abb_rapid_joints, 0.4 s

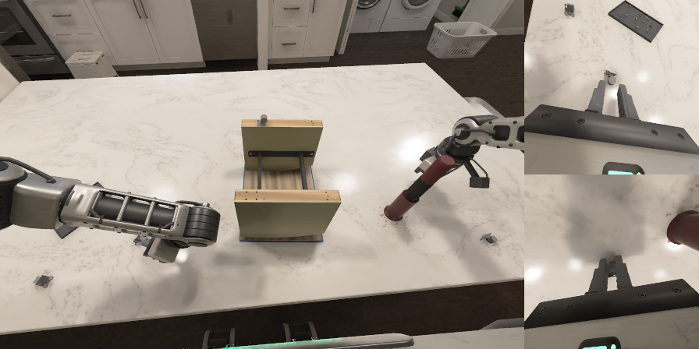R joints 85 60 -127 68 -74 51 160, 438 -480 782, 0 0 -100, -38 92 0, 14. L joints 63 28 -116 108 42 -114 -12, 330 246 797, 21 74 -65, 96 -27 0, 22. Torso joints 442. Base. Head -4 53. Camera 114 -5 1306, 60 -4 -80, -7 -100 0
T_ROB_R: MoveAbsJ [84.9,60.1,-127.5,67.7,-74.0,50.6,160.1], vmax, fine, tool0;
T_ROB_R: g_MoveTo 14.3;
T_ROB_L: MoveAbsJ [63.4,28.4,-115.6,107.9,42.3,-113.5,-11.8], vmax, fine, tool0;
T_ROB_L: g_MoveTo 22.1;
Set_torso [441.6];
Set_base [0.0,0.0,0.0];
Set_head [-3.9,52.9];

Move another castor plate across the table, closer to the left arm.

T_ROB_R: MoveAbsJ [83.9,59.6,-127.3,66.8,-73.6,50.0,159.7], vmax, fine, tool0;
T_ROB_R: g_MoveTo 0.3;
Set_base [-0.2,0.0,0.0];
Set_head [-3.9,52.8];
